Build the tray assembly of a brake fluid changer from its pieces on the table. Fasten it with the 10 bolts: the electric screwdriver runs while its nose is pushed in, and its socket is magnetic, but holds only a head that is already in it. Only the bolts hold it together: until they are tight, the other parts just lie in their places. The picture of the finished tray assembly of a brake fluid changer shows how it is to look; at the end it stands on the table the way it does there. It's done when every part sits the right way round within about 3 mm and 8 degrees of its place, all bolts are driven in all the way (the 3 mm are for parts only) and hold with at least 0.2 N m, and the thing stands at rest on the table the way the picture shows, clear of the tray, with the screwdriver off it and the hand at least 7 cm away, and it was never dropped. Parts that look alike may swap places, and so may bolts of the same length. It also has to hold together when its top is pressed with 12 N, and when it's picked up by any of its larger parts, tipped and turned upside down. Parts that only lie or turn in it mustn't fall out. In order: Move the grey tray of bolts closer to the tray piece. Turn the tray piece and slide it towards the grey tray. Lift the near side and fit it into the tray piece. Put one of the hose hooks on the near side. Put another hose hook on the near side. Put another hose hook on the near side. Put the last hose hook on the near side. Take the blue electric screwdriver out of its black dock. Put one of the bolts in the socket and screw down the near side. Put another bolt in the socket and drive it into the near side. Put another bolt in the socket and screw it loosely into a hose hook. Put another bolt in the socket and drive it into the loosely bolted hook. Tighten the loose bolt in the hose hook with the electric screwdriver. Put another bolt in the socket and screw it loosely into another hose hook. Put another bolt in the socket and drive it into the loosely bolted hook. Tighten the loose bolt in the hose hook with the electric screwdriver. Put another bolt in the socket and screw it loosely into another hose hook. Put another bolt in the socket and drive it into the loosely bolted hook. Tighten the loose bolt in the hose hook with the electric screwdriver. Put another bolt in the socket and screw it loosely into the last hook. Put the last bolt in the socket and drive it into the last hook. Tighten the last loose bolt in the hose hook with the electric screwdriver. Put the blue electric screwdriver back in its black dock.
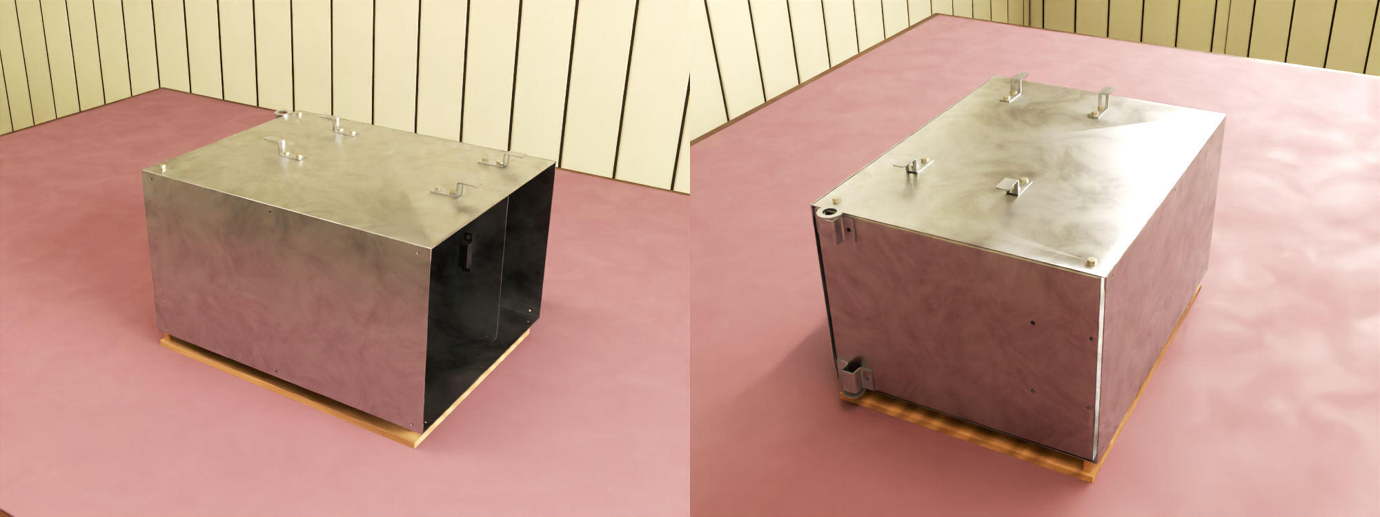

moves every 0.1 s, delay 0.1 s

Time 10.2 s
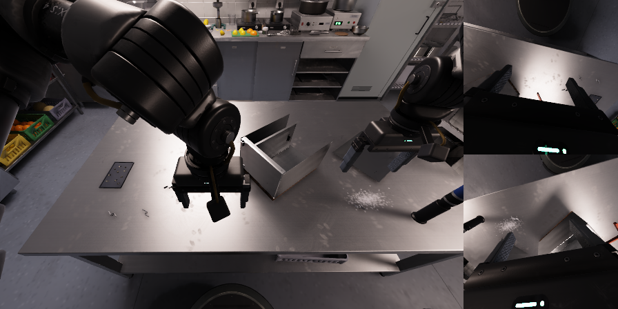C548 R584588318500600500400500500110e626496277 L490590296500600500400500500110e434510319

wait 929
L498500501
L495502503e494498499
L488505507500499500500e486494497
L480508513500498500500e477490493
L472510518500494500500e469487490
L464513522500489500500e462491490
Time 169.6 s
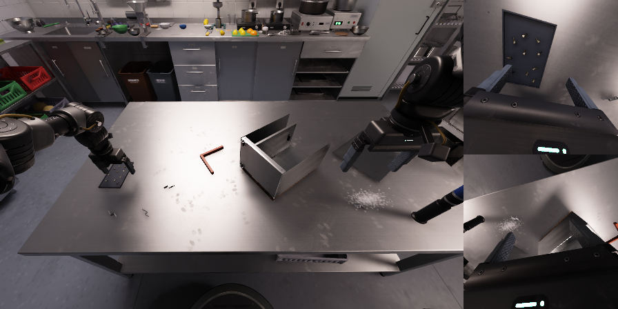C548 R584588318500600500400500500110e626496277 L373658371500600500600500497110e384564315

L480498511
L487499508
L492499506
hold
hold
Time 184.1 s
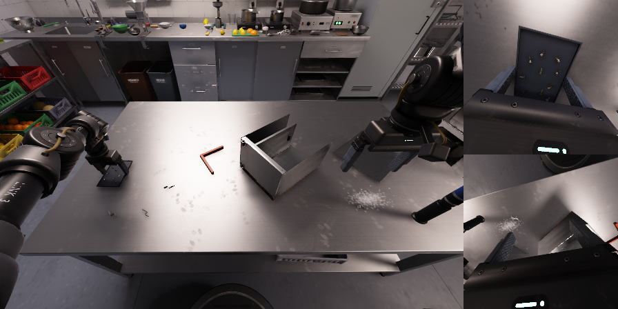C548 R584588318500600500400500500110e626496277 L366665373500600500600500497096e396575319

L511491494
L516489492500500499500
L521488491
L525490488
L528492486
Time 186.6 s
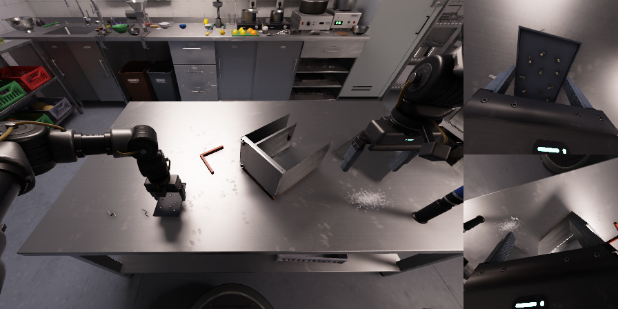C548 R584588318500600500400500500110e626496277 L442661337500600500600500498096e391568318

L524502489
L520503491
L516504492
L512505493
L509504494
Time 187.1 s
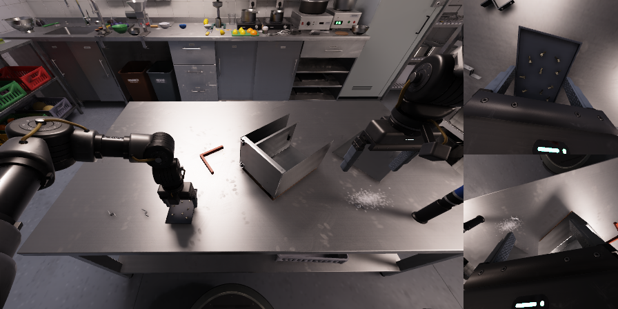C548 R584587318500600500400500500110e626496277 L452664332501600500600499497096e399570321

L506504496
L504502498
L501501499
L500500500
L500502500500500500514
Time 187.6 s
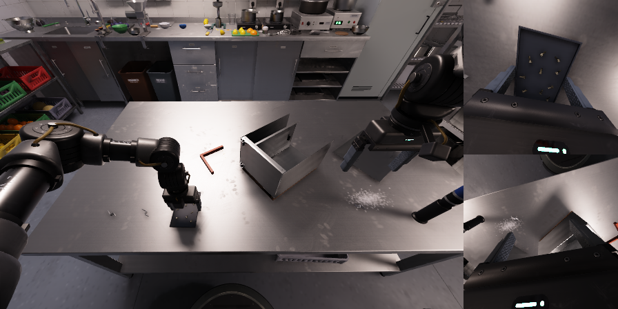C548 R584587318500600500400500500110e626496277 L454667331501600500600499497096e400572322

hold
hold
hold
hold
hold
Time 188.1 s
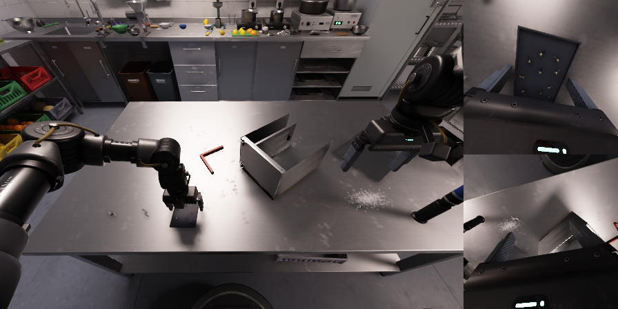C548 R584588318500600500400500500110e626496277 L454667331501600500600499497110e400572322

hold
L500499499
L500497499
L500492500
L500486500
L500479500e500480503
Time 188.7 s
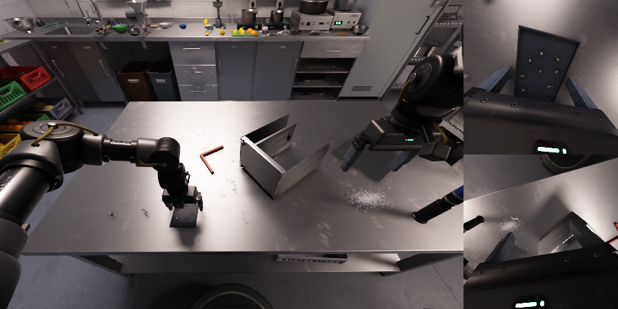C548 R584587318500600500400500500110e626496277 L454666331501600500600499497110e400571322

L500473500e501469505
L500467500
L500466500e499470502
L500469500
L499478500e502475501
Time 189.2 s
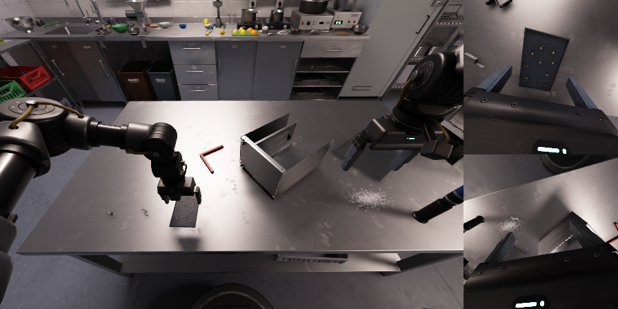C548 R584587318500600500400500500110e626495277 L454650331501600500600499497110e399555323

Re501498502 L499485500
L500491500e503484501
Re500503498 L500497499
hold
hold
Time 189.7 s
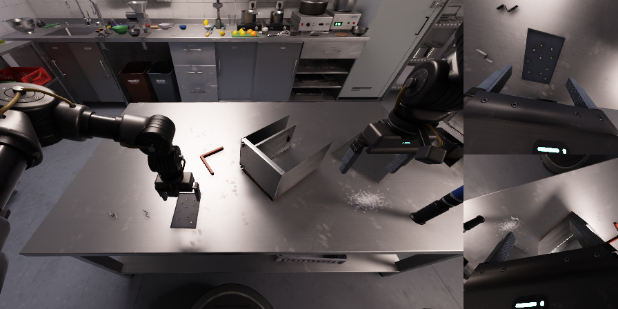C548 R584589318500600500400500500110e626497278 L454646331501600500600499497110e400551323

hold
hold
hold
hold
hold
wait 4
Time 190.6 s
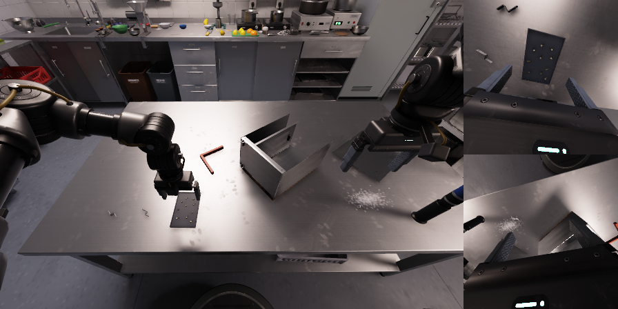C548 R584588318500600500400500500110e626496277 L454645331501600500600499497110e400550323

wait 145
R500498500 L500498500
R500492500e500492500 L500492500e502489501
R500483500e500483501 L500483500
R500475499e500474501 L500475500
R500471499e500471501 L500471499e501471500
R500470499e500469501 L500470499
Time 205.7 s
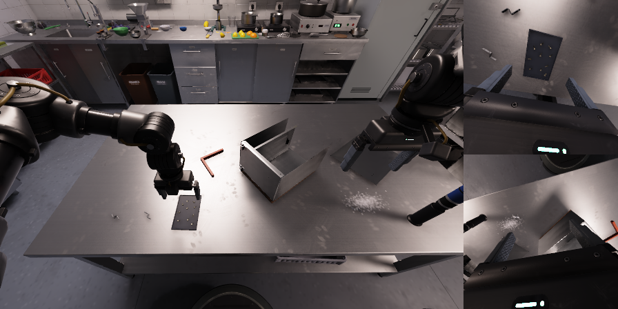C548 R584587318500600500400500500110e626497277 L454645331501600500600499497110e400550323

R500470500e501469502 L500471500
R500474500e501471503 L500474500
R500481500e502478504 L500481500
R500490500 L500490500
hold
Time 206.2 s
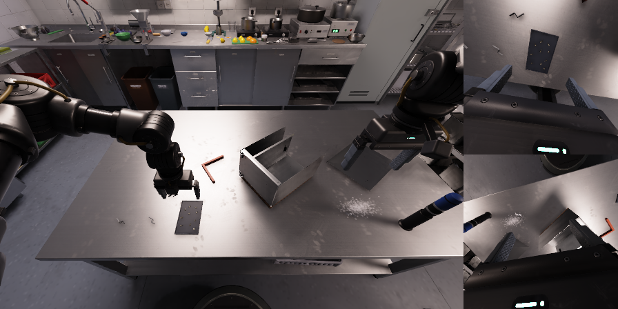C548 R584587318500600500400500500110e626496277 L454645331501600500600499497110e400549324

hold
hold
hold
hold
hold
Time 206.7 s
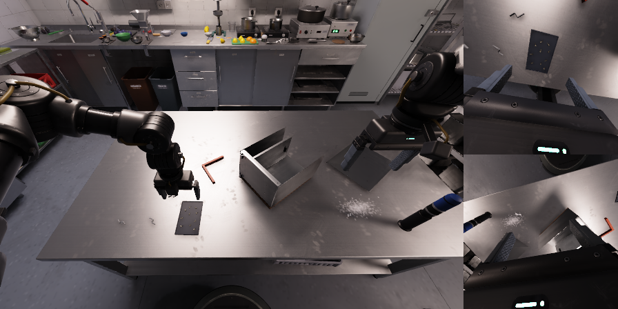C548 R584587318500600500400500500110e626495277 L454644331501600500600499497110e400548323

R499500501 L499499500 B500500504
R496500504500499500500 L495500498500499500500 B500500515
R488500509500497500500 L487500495500497500500 B500500530
R479499514500495500500 L478501491500495500500 B500500544
R474498517500494499500 L473500490500494500500 B500500555
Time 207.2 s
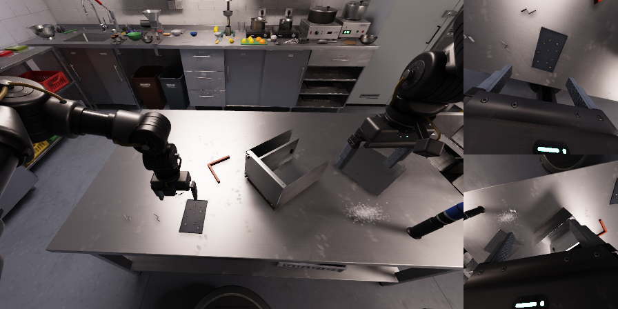C548 R580587321500600500400500497110e624495277 L450644330500600500600500500110e398548324

R475499516500494499500 L474500489500494500500 B500500564
R480499513500495500500 L479500490500495500500 B500500569
R486500509500496501500 L485500491500496500500 B500500574
R491500506501497501500 L491499493500497500500 B500500573
B500500569
